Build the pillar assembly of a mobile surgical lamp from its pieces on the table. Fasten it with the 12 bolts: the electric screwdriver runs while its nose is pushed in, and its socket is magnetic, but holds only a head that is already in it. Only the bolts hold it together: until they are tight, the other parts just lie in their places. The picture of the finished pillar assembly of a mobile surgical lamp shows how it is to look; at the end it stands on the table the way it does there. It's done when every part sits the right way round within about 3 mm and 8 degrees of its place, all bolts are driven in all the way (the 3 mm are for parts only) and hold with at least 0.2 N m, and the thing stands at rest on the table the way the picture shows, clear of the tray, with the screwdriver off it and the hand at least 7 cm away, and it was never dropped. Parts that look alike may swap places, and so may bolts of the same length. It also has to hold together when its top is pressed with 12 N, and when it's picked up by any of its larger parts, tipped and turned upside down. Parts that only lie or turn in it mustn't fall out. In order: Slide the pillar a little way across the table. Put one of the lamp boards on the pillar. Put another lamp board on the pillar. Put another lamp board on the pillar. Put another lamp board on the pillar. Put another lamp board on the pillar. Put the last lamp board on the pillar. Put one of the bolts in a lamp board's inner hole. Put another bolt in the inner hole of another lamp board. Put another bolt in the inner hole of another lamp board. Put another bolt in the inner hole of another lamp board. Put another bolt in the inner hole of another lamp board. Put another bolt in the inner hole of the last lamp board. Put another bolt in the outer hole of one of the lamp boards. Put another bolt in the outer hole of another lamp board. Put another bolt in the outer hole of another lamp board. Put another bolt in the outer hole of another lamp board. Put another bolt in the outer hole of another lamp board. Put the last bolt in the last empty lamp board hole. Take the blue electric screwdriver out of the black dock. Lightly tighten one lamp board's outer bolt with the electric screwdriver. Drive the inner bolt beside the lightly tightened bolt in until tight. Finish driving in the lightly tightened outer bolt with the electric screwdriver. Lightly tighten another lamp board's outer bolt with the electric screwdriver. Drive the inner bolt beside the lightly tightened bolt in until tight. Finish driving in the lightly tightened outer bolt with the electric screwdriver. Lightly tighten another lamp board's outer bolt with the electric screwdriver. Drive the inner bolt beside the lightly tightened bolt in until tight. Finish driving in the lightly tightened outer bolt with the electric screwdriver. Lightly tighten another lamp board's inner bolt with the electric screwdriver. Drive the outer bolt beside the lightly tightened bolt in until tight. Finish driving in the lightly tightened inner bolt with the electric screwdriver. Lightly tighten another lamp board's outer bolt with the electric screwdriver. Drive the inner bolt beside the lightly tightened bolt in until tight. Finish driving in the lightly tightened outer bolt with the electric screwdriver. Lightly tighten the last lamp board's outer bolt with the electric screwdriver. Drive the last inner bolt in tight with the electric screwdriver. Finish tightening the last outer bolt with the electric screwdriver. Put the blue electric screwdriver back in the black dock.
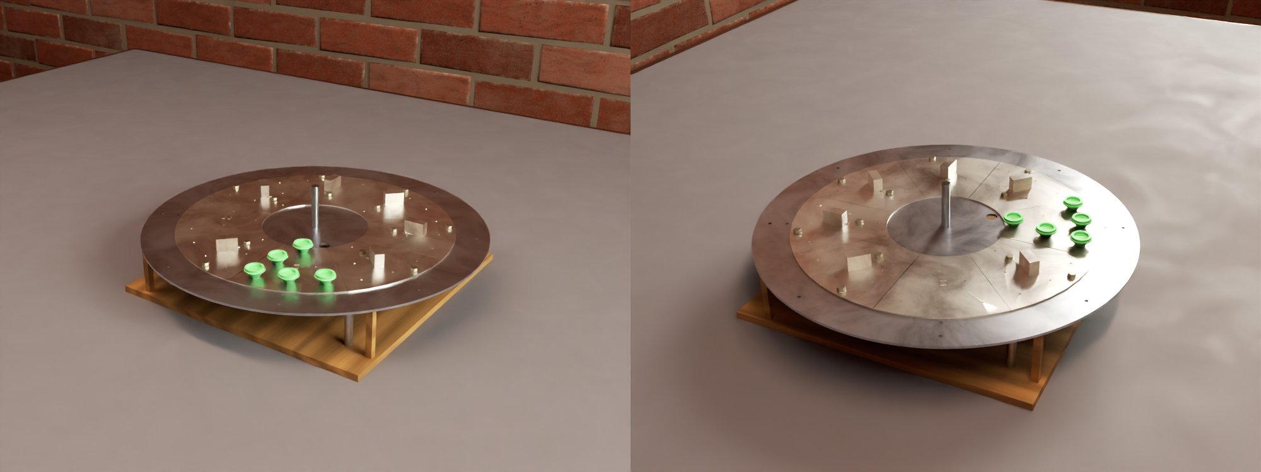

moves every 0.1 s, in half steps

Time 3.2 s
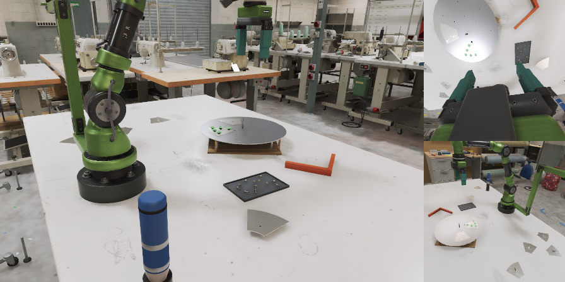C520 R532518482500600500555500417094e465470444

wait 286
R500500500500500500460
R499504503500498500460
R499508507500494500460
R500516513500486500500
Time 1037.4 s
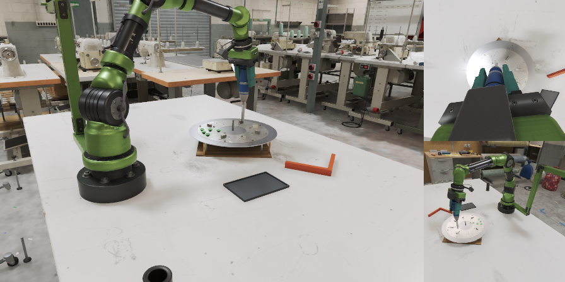C520 R533547528516597520578500438037e462480471

hold
R499500498
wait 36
R499498503
R495498509495500498500
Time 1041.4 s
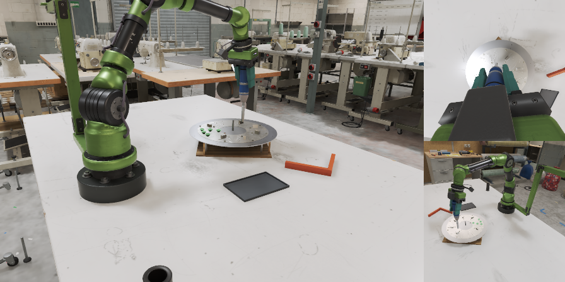C520 R533547528516597520578500438037e461480471

R494500519486500498500
R490504529478500495500
R486508540473500495500
R484510545471500494500
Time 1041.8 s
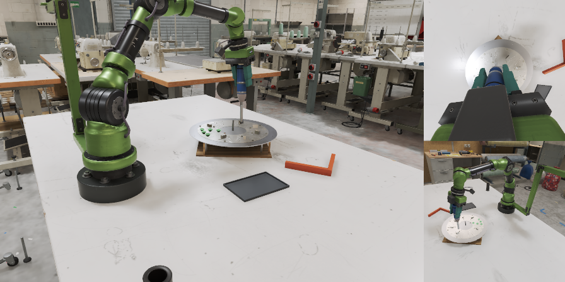C520 R531548534518598505578488439037e462487480

R487512542473500495500
R489512532480500496500
R493512521488500497500
R496508511493500499500
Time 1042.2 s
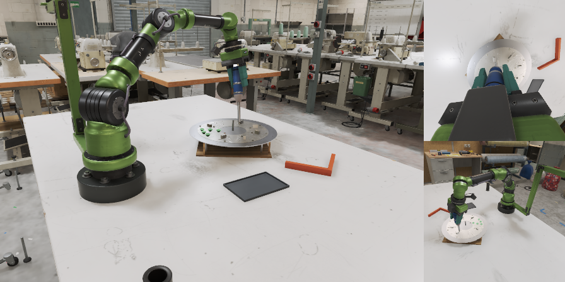C520 R528551541521597489578476441037e464498489

R500502504497500499500
hold
R500500500
hold
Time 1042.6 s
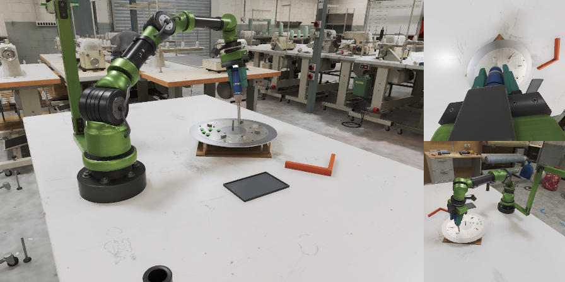C520 R529552542522597488577475442037e465499490

hold
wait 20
R500500500
R500504500
hold
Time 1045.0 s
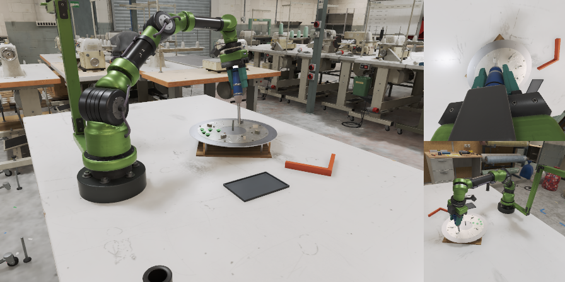C520 R529552542522597488577475442037e464499490

hold
hold
R498498501
hold
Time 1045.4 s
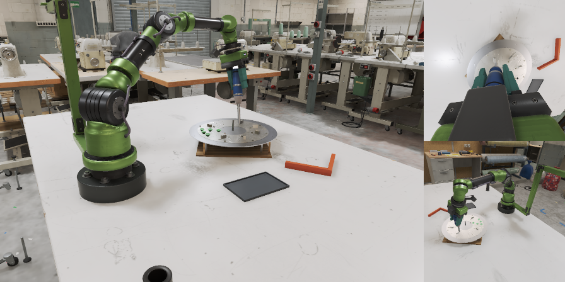C520 R528553541522597488577475442037e464499490

hold
hold
hold
hold
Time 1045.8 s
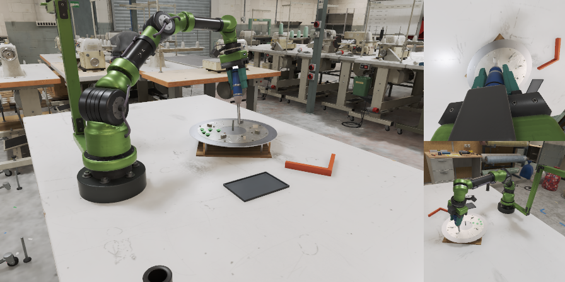C520 R528553541522597488577475442037e464499490

hold
hold
hold
hold
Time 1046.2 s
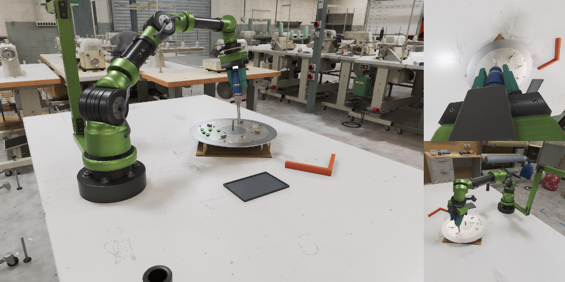C520 R528553541522597488577475442037e464499490

hold
hold
hold
hold
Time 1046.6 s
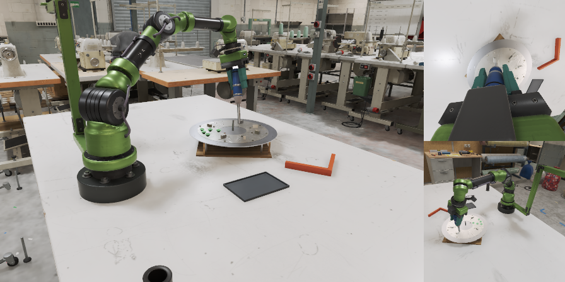C520 R528553542522597488577475442037e464499490

hold
R499498498
hold
R498496496503500501500
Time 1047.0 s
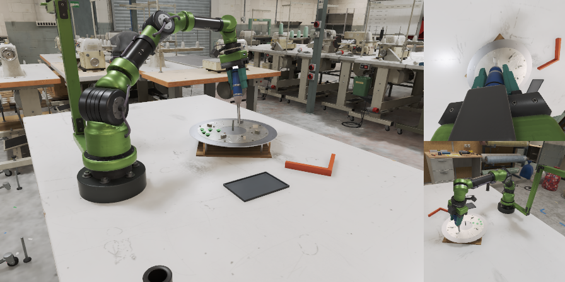C520 R528553541522597488577476442037e464499490

R500492487510500502500e487476486
R503488479518500505500
R505490473521500506500
R505492473520500504500
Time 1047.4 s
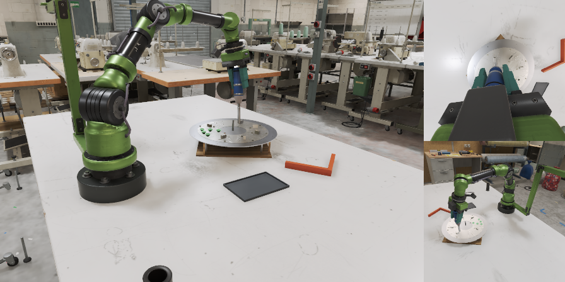C520 R529551537519598500578484439037e461491484

R503492474520500504500
R505492473520500504500
R505494473521500506500
R504494476518500505500
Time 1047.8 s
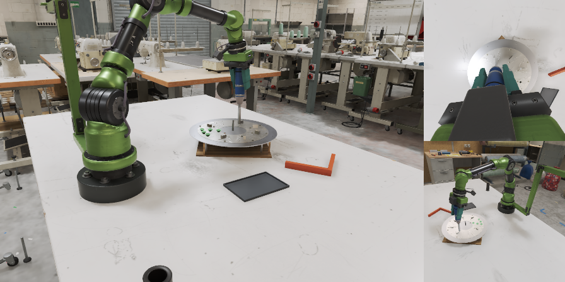C520 R530550532517597515578497438037e460482475

R502496486510500502500
hold
hold
R500500500
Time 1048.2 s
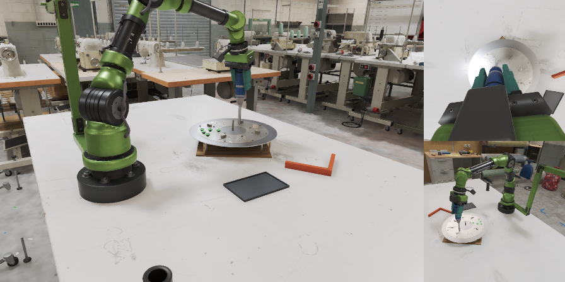C520 R530550530516597520578500438037e460480472

R499500503
hold
hold
R500500500
hold
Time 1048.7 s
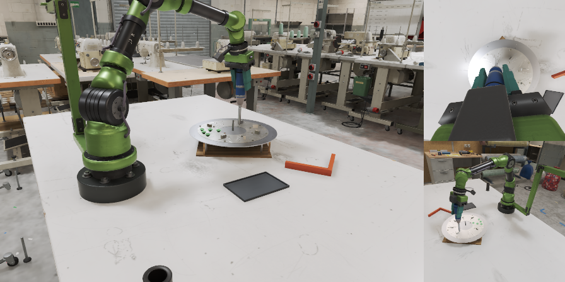C520 R530550530516597520578500438037e460481473

hold
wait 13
R497500499
R497504499
R498506501
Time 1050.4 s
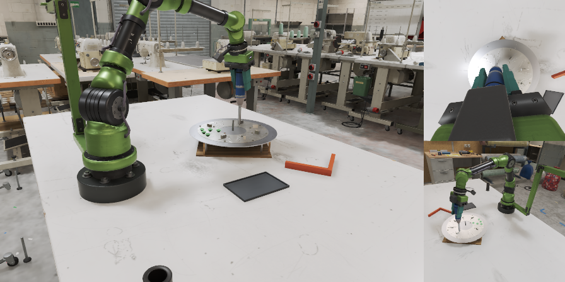C520 R530550530516597520578499438037e459480473

R498510501
R498512501
R499512498
R499512498
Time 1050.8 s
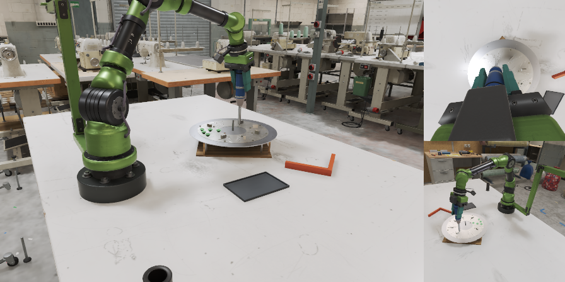C520 R530551530516597520578500438037e460481473

hold
hold
hold
hold
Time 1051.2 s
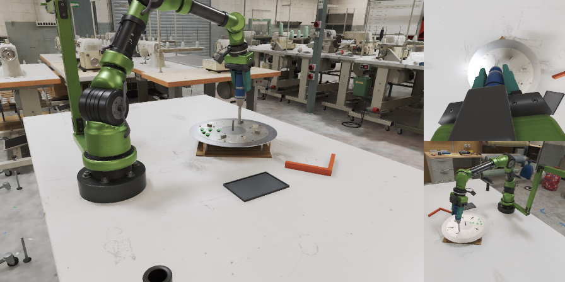C520 R530551530516597520578500438037e460481473

hold
hold
hold
hold
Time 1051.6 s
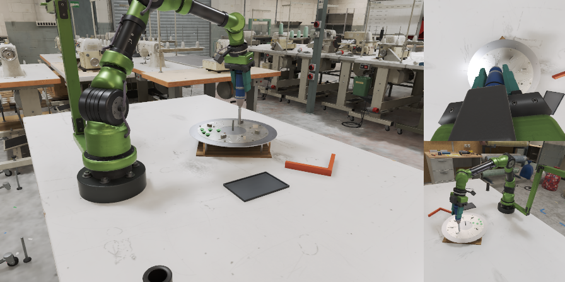C520 R530551530516597520578500438037e460481473

hold
hold
hold
hold
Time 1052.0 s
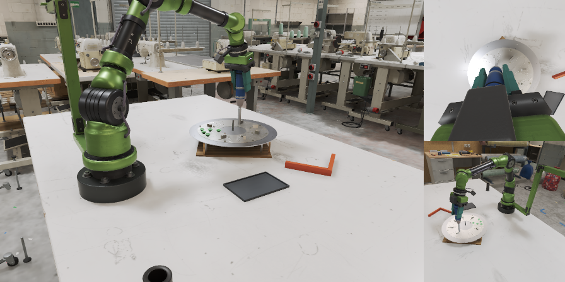C520 R530551530516597520578500438037e460481473

hold
hold
hold
hold
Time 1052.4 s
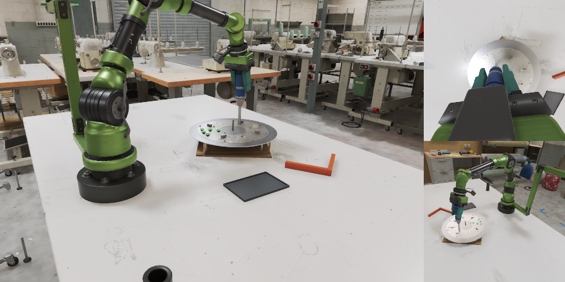C520 R530551530516597520578500438037e460481473

hold
hold
hold
hold
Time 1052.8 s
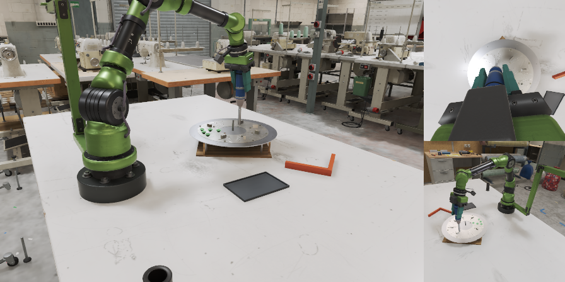C520 R530551530516597520578500438037e460481473

hold
hold
hold
R498508501
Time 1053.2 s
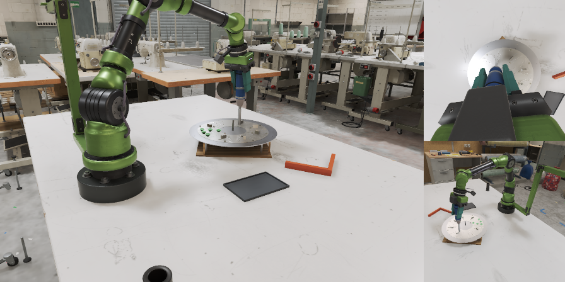C520 R530551530516597520578500438037e460481473

hold
R498510501
R499510498
R499510498
